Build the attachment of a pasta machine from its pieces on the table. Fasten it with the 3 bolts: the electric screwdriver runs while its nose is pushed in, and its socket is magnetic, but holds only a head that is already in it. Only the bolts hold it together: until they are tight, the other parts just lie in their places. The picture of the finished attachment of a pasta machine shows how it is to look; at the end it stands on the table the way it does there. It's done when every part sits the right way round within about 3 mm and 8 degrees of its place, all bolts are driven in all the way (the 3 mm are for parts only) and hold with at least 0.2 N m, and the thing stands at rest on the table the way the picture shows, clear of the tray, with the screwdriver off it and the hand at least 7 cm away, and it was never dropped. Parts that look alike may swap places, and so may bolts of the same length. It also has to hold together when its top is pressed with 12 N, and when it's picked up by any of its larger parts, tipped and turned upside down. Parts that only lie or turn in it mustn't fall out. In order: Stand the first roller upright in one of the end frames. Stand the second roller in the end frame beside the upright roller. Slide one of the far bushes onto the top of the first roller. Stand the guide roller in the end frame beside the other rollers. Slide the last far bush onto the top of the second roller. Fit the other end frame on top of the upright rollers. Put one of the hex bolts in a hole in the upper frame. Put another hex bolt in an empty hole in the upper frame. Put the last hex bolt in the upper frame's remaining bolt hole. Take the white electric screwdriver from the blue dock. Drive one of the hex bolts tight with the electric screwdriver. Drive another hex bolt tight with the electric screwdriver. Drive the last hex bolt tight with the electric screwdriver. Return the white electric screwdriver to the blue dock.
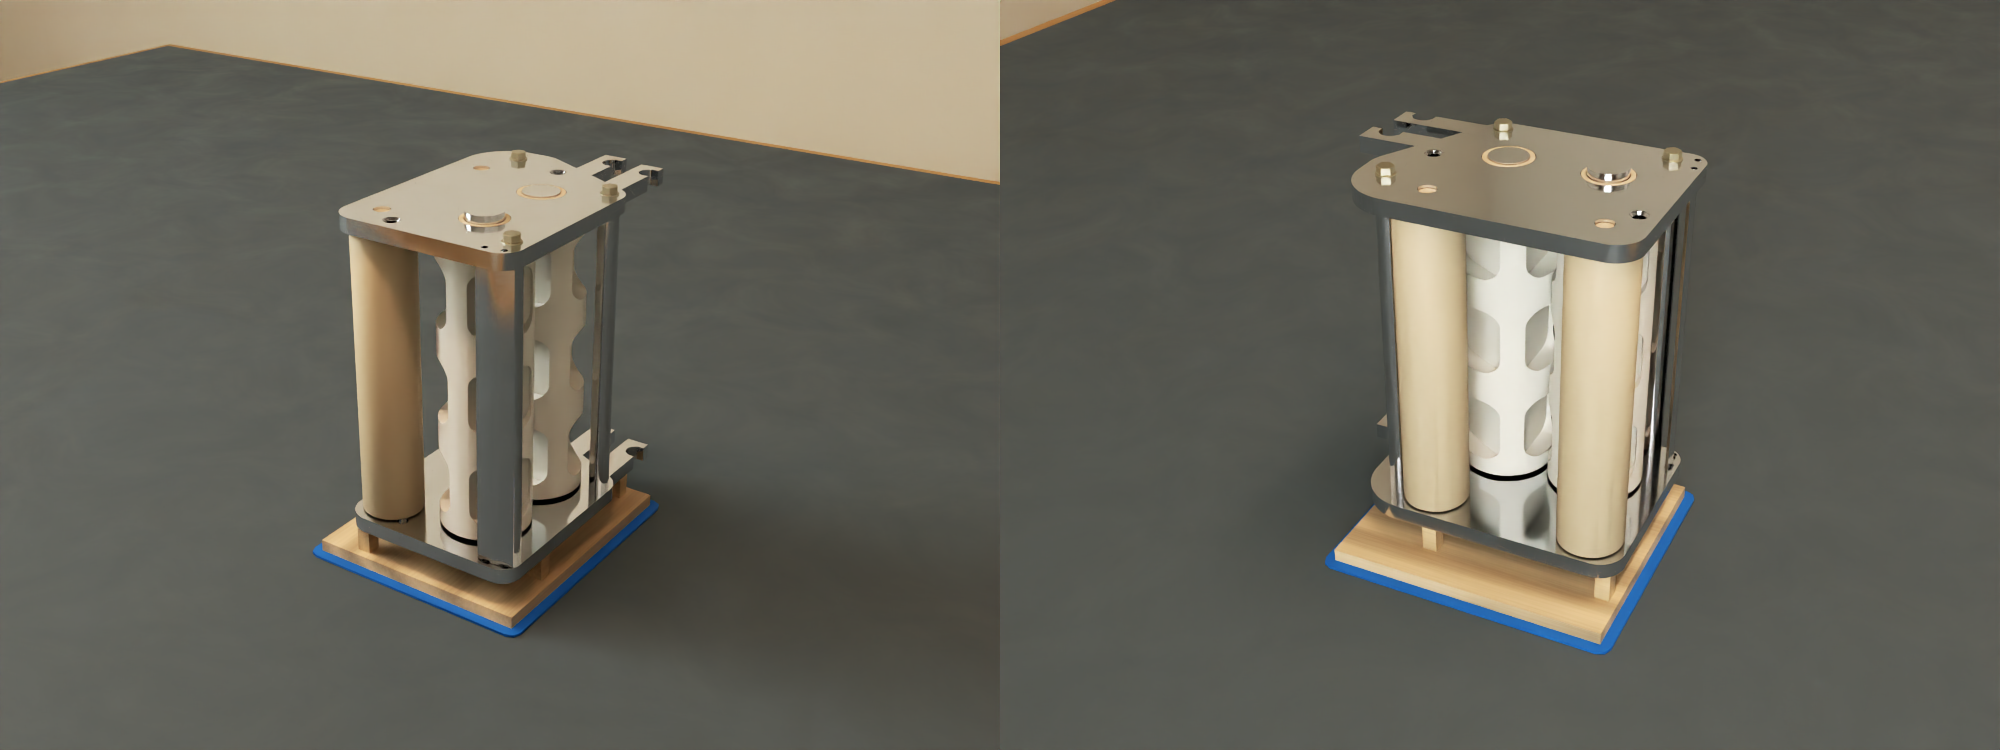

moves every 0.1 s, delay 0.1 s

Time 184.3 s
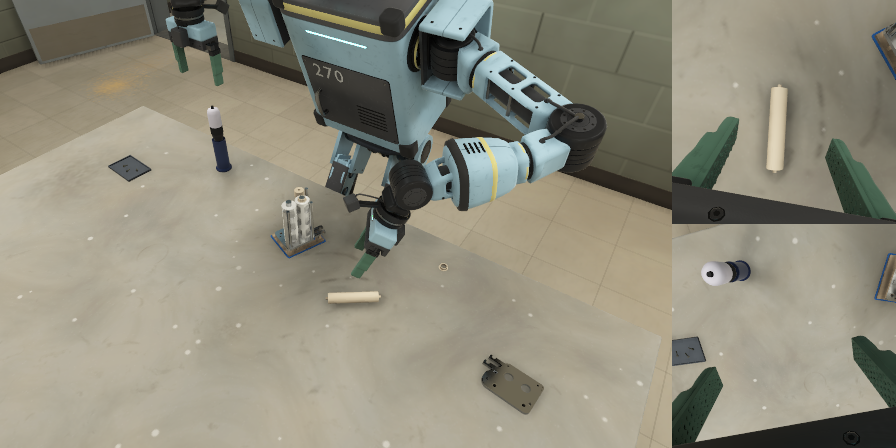C542 R419628515500600500582500443110e403549587 L512685419458591499508505600075e608619437

L503507496503493501500
L502504497502496501500
hold
hold
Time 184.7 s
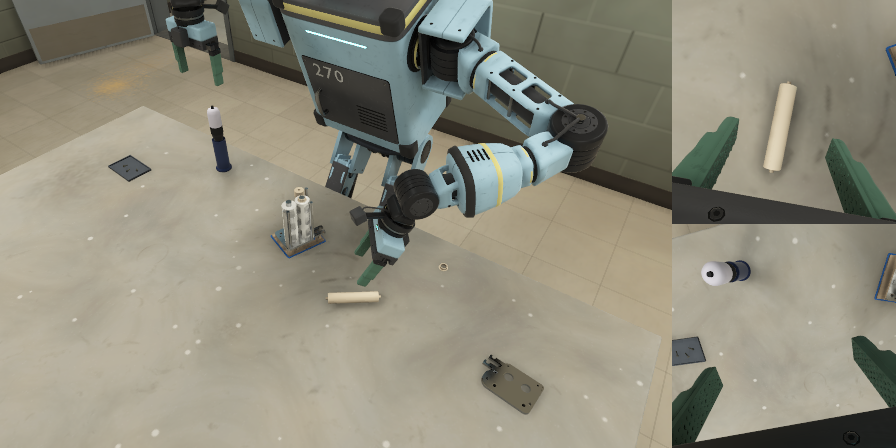C542 R419628515500600500582500443110e403549587 L513687418456590498496500600075e610620438

hold
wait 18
L500500500500500500493
L500502500500500502500
L501504500500500505489
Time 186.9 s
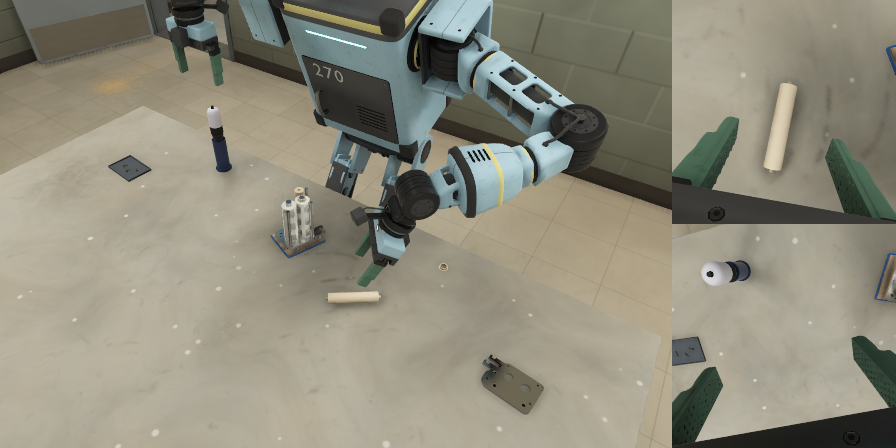C542 R419628515500600500582500443110e403549587 L513687418456590498496500600070e610620438

L501508501500500509500
L501511501499500512493
L502514502499500516500
L502515502500500518492
